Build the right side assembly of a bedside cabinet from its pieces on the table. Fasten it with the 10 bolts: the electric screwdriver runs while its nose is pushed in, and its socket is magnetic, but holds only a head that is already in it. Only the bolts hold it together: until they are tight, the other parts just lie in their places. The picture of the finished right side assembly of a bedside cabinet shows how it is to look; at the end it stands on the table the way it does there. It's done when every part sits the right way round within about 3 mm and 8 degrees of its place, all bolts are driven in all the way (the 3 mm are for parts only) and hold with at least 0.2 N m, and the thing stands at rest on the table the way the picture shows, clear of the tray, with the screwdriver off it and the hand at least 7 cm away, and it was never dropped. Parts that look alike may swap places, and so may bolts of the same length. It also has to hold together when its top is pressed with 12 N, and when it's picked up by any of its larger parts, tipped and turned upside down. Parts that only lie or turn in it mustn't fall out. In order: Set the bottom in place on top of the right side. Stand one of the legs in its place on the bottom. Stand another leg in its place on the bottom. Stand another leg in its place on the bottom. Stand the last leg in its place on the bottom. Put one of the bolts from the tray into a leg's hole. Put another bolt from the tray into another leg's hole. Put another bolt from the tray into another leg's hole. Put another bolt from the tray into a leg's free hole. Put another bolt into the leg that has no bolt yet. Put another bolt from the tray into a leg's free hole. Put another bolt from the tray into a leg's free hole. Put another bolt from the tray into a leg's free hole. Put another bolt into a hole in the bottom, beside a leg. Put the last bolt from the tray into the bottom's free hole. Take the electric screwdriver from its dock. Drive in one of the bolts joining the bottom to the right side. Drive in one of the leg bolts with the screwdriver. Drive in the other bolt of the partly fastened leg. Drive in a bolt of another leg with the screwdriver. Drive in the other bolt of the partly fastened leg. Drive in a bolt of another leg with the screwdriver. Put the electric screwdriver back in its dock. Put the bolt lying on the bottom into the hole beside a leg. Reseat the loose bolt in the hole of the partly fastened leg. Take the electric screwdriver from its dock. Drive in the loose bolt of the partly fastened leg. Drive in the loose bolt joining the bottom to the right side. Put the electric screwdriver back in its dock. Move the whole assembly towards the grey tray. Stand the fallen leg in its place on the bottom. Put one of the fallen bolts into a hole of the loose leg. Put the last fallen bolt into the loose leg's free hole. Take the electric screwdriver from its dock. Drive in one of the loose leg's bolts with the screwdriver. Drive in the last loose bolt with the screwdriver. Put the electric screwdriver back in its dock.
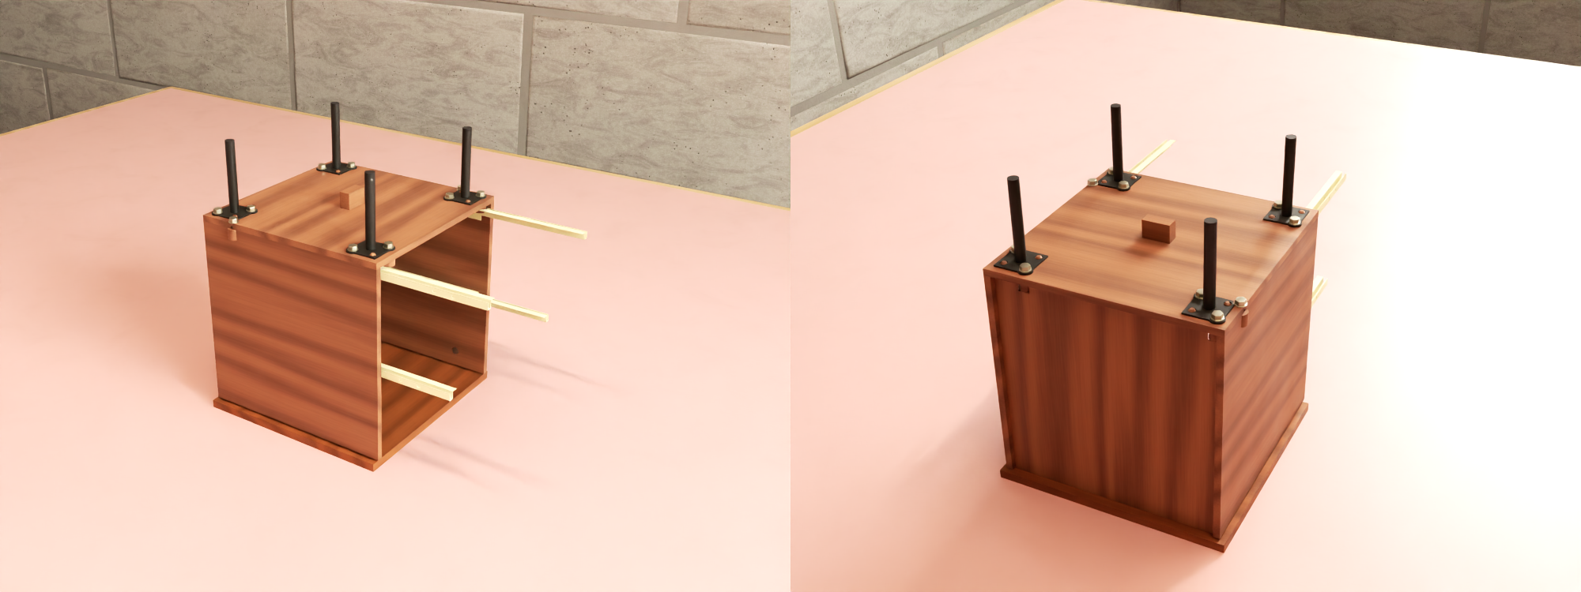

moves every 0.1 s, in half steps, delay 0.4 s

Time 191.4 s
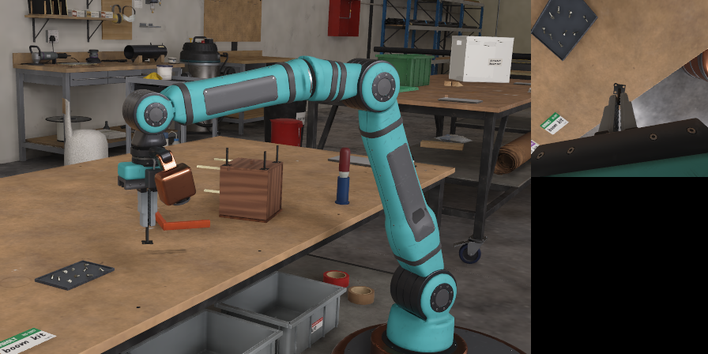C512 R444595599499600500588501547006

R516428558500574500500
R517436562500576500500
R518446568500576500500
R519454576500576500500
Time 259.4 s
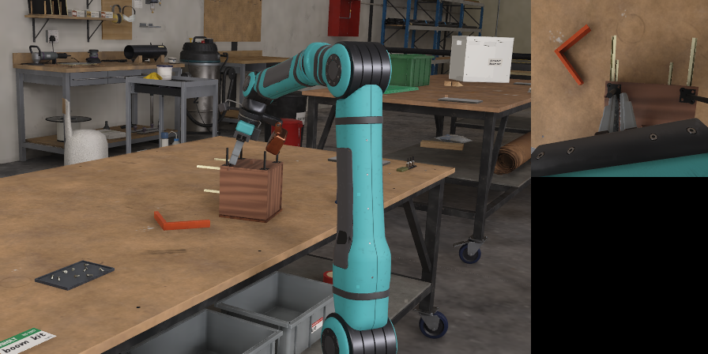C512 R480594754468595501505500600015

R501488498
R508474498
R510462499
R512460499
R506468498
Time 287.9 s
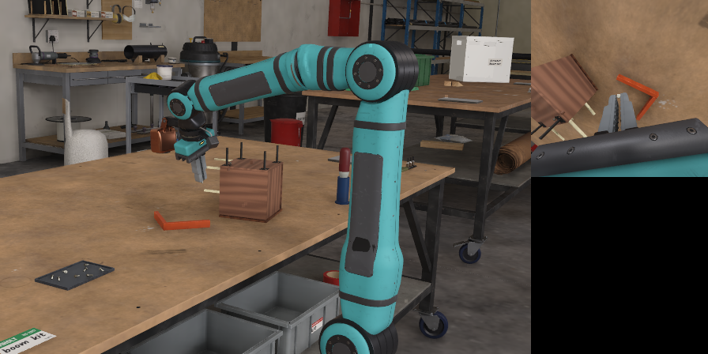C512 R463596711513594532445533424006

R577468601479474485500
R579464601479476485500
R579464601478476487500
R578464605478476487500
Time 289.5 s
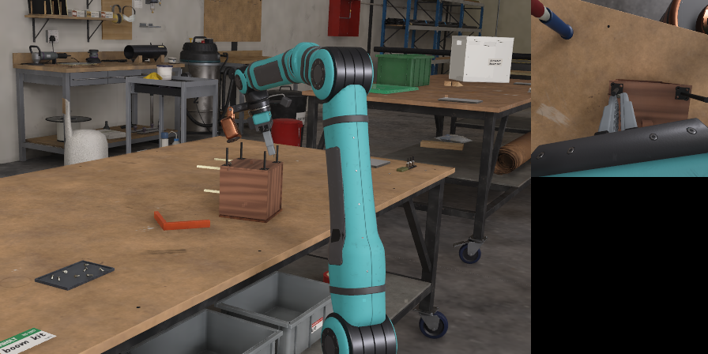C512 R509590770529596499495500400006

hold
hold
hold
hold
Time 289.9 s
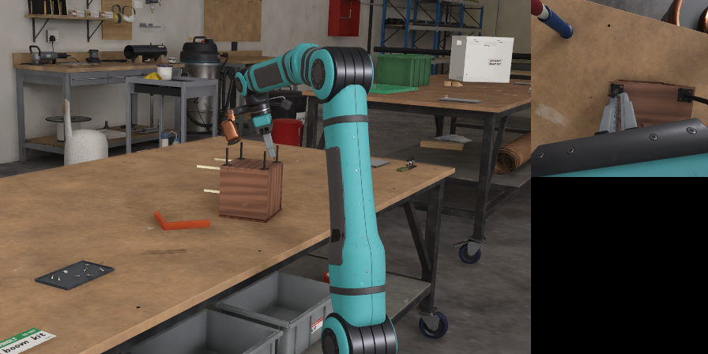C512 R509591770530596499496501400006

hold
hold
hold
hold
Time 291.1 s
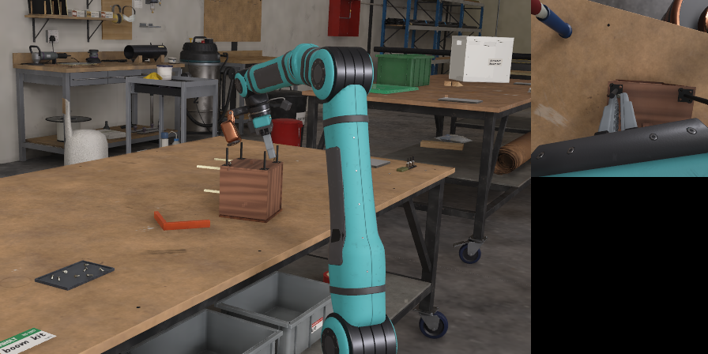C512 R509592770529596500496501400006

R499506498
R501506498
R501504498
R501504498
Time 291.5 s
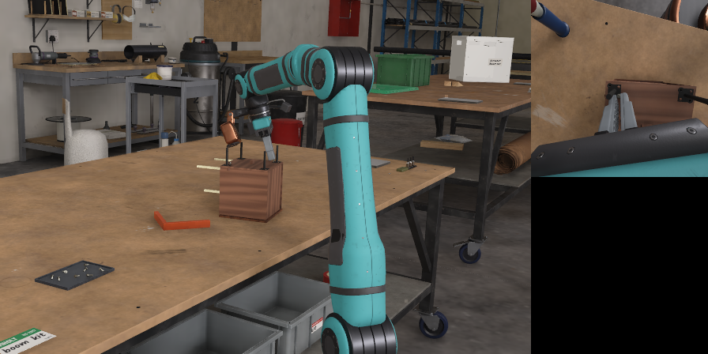C512 R509593769529596499495501400006

R499506498
R501498498
hold
hold
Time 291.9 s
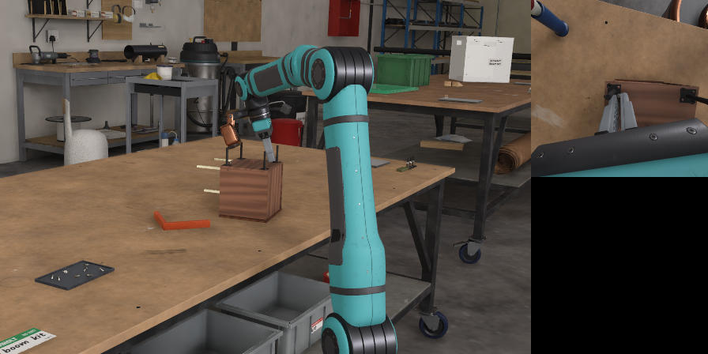C512 R509594769529596499495501400006

hold
hold
hold
hold
R499498498
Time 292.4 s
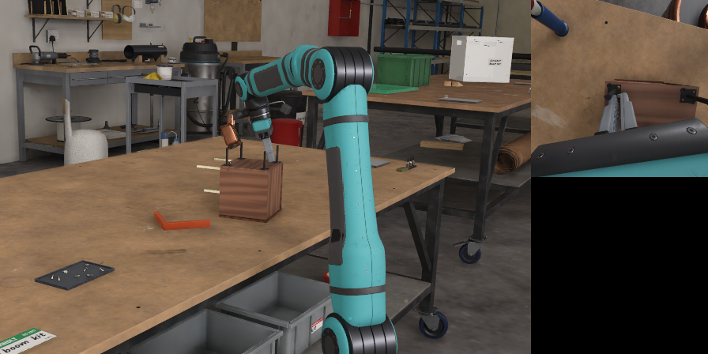C512 R509594769529596499495501400006

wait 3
R501500496
hold
R503498497
R502500499
hold
hold
R501502498
hold
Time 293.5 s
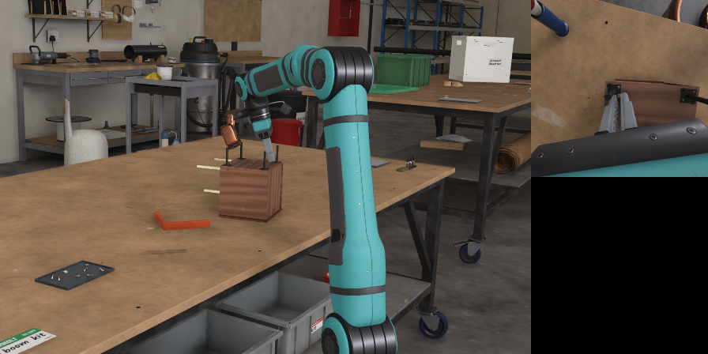C512 R509594769529596500495501400006

hold
hold
R499500498
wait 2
R502500499
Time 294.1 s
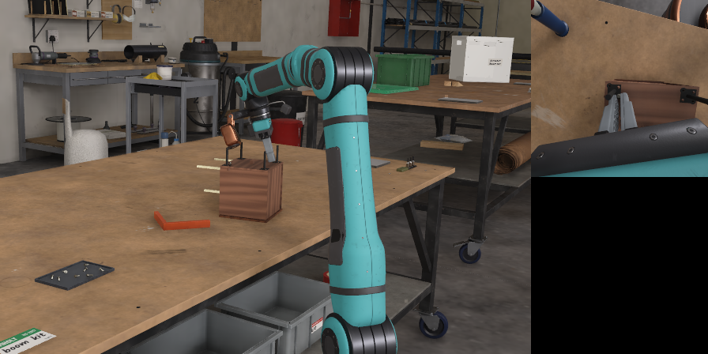C512 R509594769529596499495501400006

R502500499500500500514
R502500499500500500505
R501498498
hold
R499492496
R495480497
R493466498
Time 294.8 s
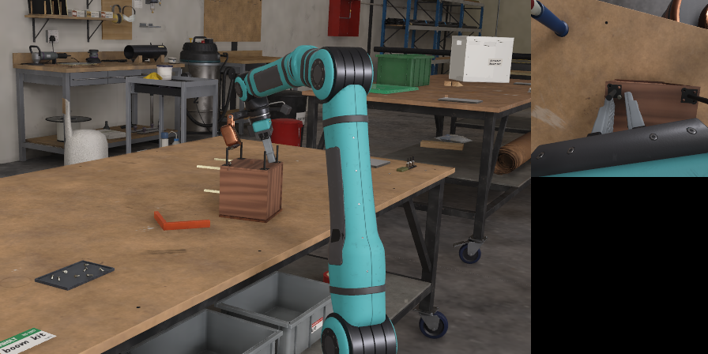C512 R509594769529596499495500400011

R493458498
R495462495
R497474497
hold
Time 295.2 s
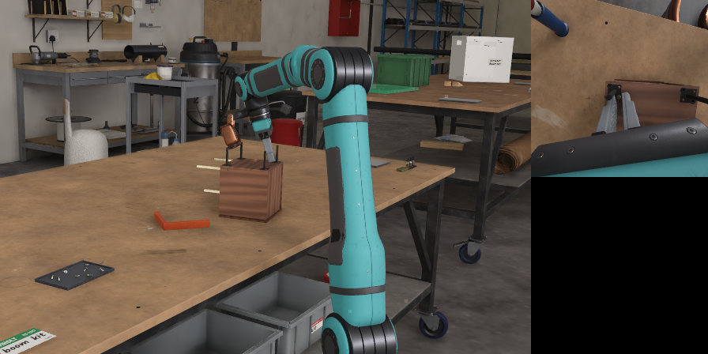C512 R509594769529596499495501400011

hold
hold
hold
hold
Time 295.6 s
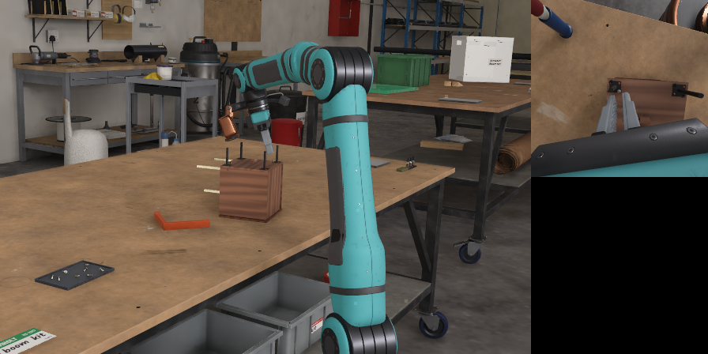C512 R508588769529596499495501400011

hold
hold
hold
hold
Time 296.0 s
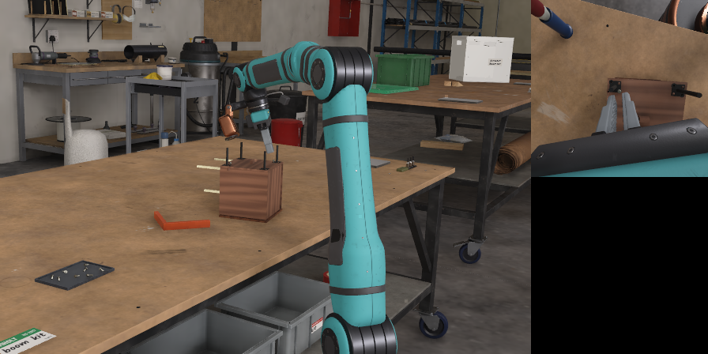C512 R508587769529596499495501400011

hold
hold
hold
hold
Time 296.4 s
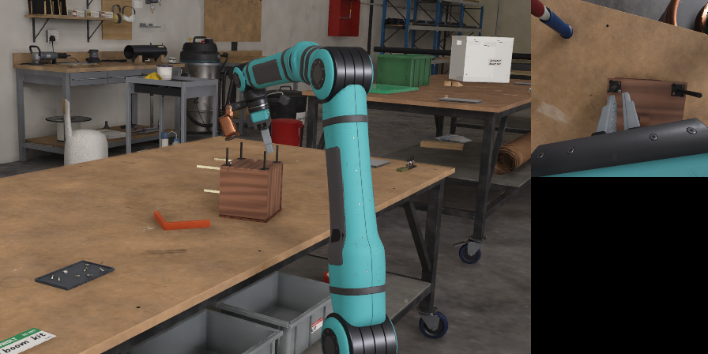C512 R508587769529596499495501400011

hold
hold
hold
hold
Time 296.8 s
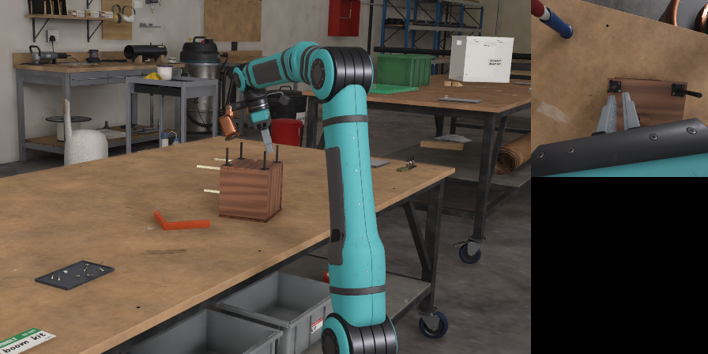C512 R508587769529596499495501400011

hold
hold
hold
hold
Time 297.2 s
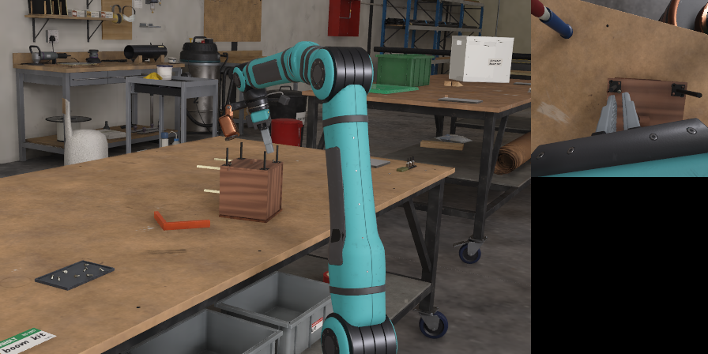C512 R508587769529596499495501400011

hold
hold
hold
hold
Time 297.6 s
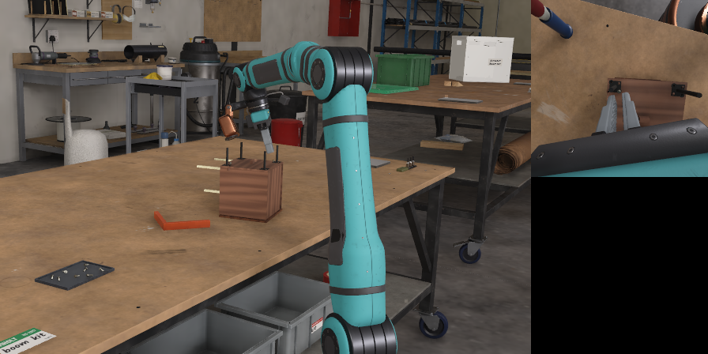C512 R508587769529596499495501400011

hold
hold
hold
hold
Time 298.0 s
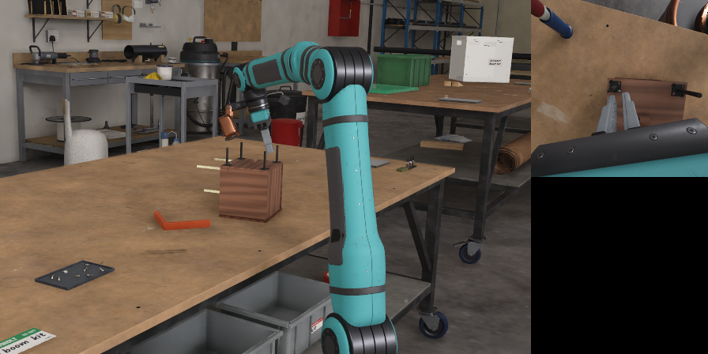C512 R508587769529596499495501400011

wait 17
R499496496500500500504
R491494484499496502500
R479492462495490504497
R463488431491484505500
R447486405488478508500
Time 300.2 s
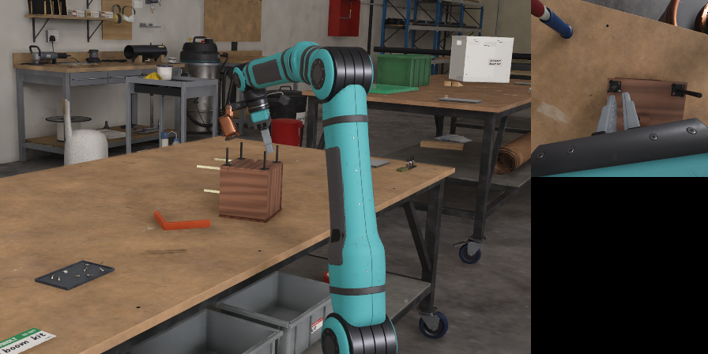C512 R508587769529596499495501400011

R433484390486476508500
R428486387484474511500
R422486387484474511500
R420484387482474511500
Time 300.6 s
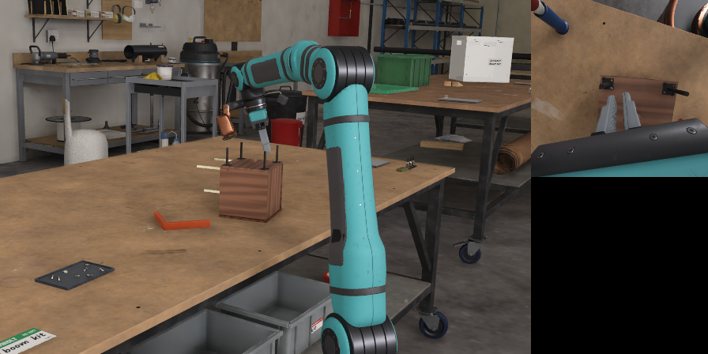C512 R505587764528596498500498400012

R417482386484474511500
R417480386483474513500
R420484387485474512500
R420488387485472514500
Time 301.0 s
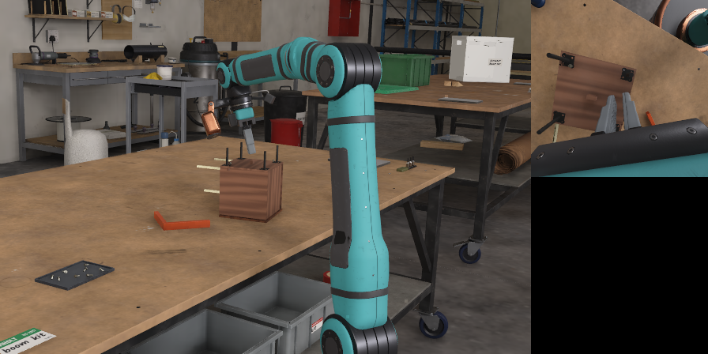C512 R492585746523597494515490402012

R420494387485472514500
R420494387485472514500
R422500389485474514500
R421504391485472514500
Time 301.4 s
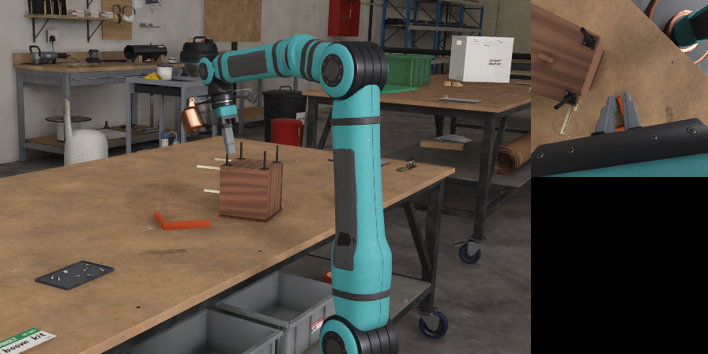C512 R478582727519598488531483407012

R422512389486472516500
R422520387486472516500
R424528388486474516500
R426534389488474516500
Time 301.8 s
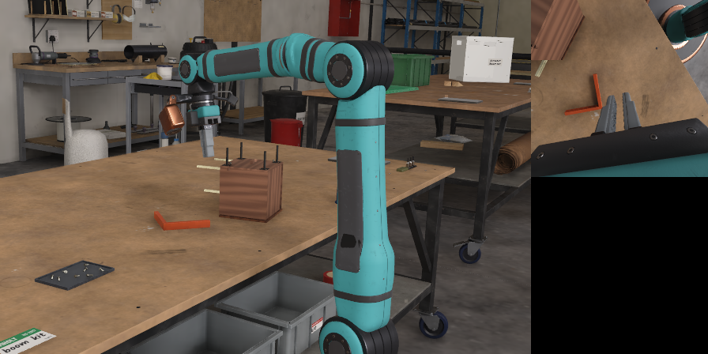C512 R464582708514598483548479415012

R428542395488472516500
R429546397488472518500
R429548397488474518500
R429552397488474518500
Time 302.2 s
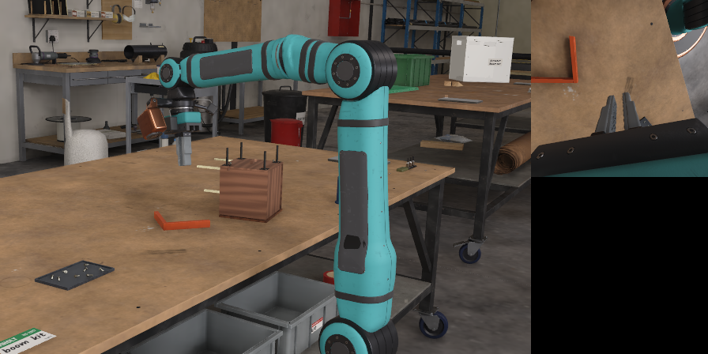C512 R450585689509597478563478426012

R429554397488474518500
R427554400489474520500
R427554400491474519500
R429556399491474519500
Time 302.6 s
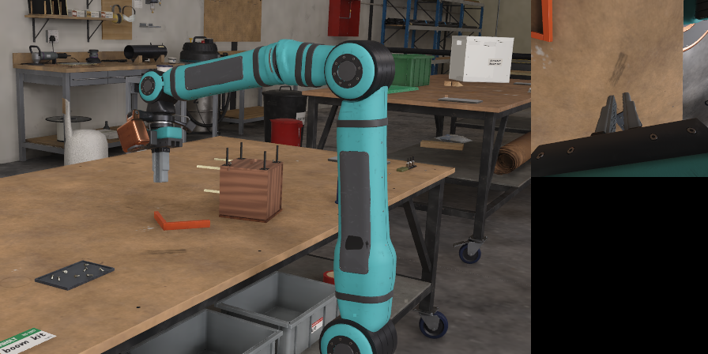C512 R438593672504596473577480439012

R431558399491474519500
R435556399491474521500
R438552401491476521500
R440550402493476521500
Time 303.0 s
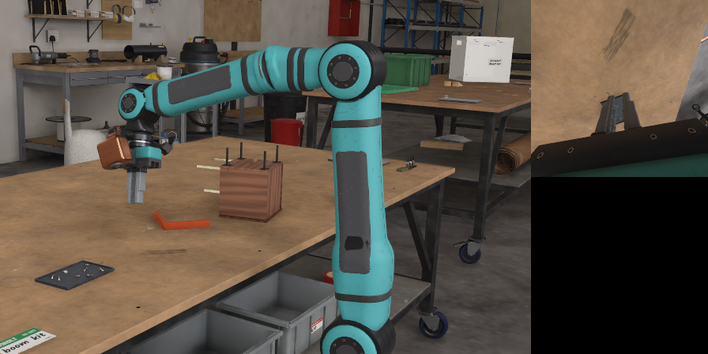C512 R425602654499595467587485453012

R446544417492480517500
R457536433493484514500
R472520460496490509500
R486510479
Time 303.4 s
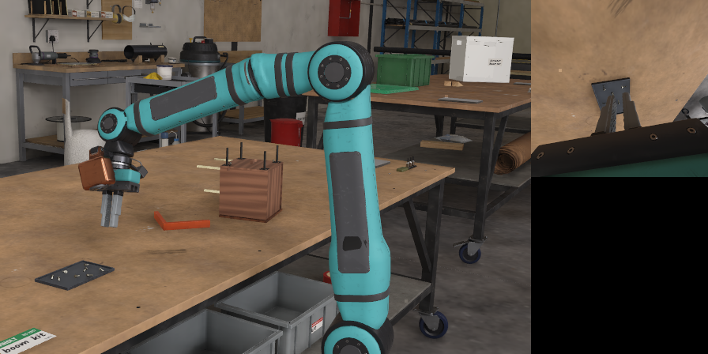C512 R413612637494593463594493468012

hold
hold
hold
hold
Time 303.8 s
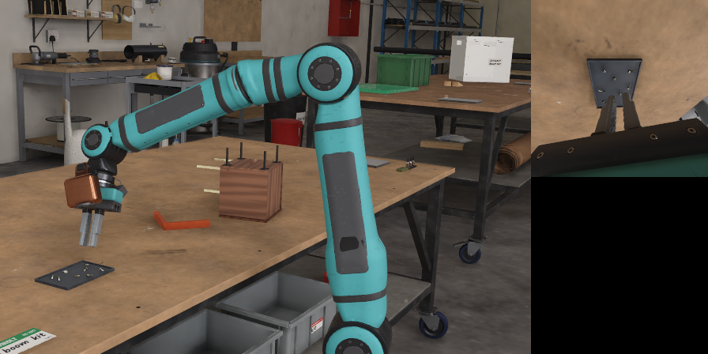C512 R405619625491591459598500478012

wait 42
R502498499496500501500
R502504499486500504500
R502514499475502507500
R502522501459502509500
R502526499449502512500
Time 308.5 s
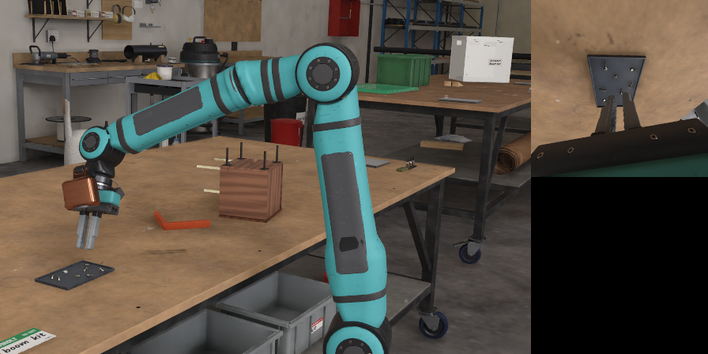C512 R404620624490591459598501479012

R502528501443502511500
R501528502447502512500
R501522502457502510500
R501516502469502508500
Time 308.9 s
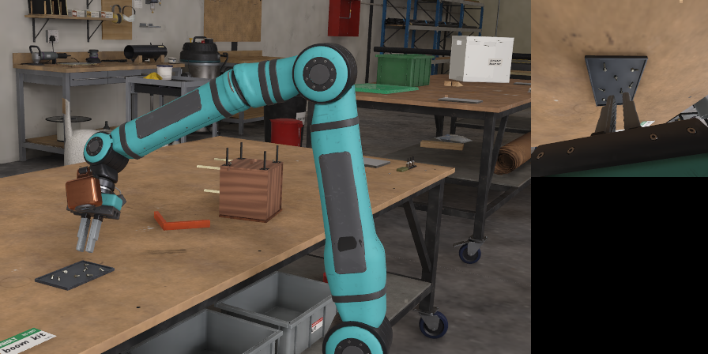C512 R404622624487585448598501478012

R502514499
R502516499492500502500
R501514498
R502512499
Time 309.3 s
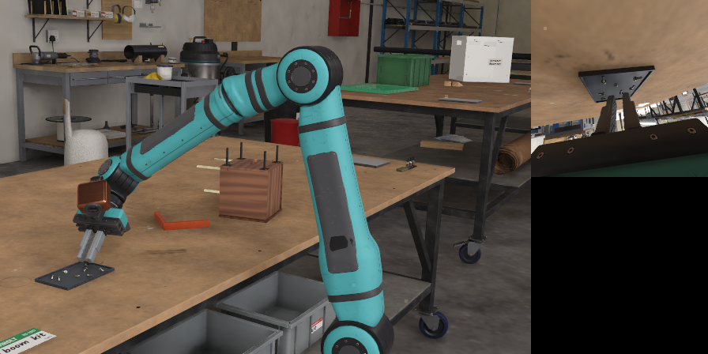C512 R404627624481564425597501477012

R502508499
hold
R502502499
hold
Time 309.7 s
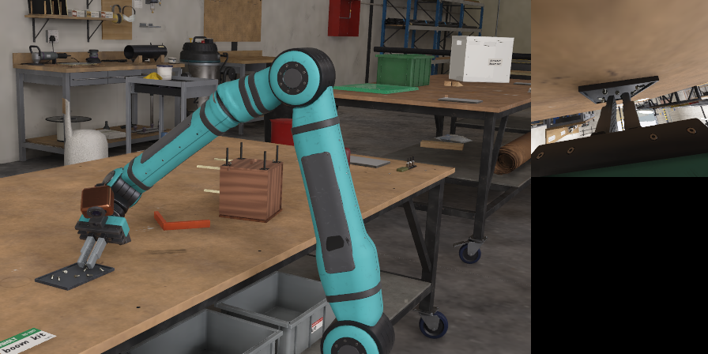C512 R404630624480557420597501476012

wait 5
R502500501
hold
hold
hold
hold
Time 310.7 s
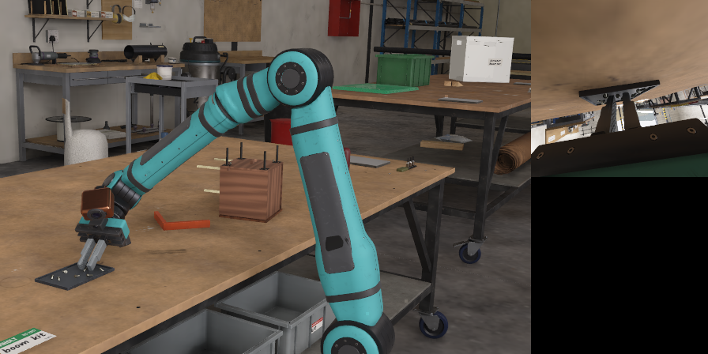C512 R404631624480557420597501476012

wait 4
R502500499502500499488
hold
hold
R501500498500500500500
hold
hold
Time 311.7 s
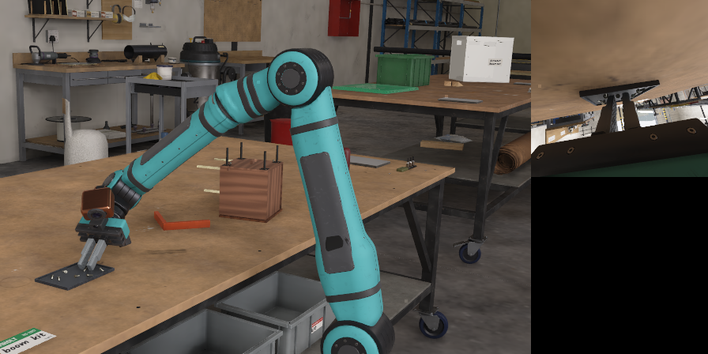C512 R404631624480557420597501476007

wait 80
R502498499502500499500
R503478503512500497500
R509456512521500494500
R530434535533500491500
R552432562539502490500
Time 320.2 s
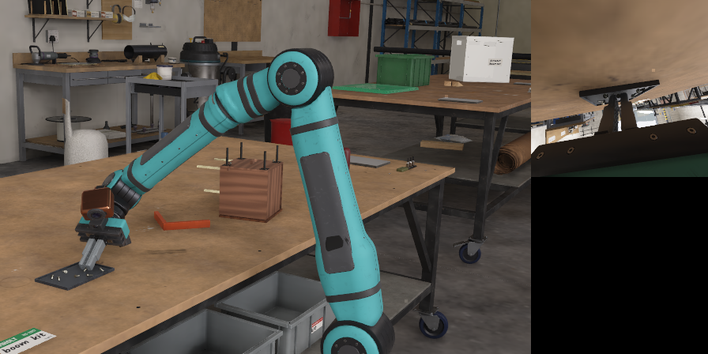C512 R404631624480557420597501476006

R574442588539502490500
R581452600536502488500
R587460607534502489500
R590460608532502487500
